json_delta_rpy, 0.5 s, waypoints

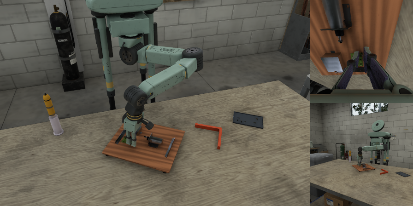R 661 -107 53, -8 -10 -99, 77 -64 0, 12. Base. Camera 1392 -207 779, -78 22 -58, 28 96 -1

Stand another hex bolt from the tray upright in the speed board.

{"arm": {"position": {"x": 0.9, "y": 0.1, "z": -8.8}}}
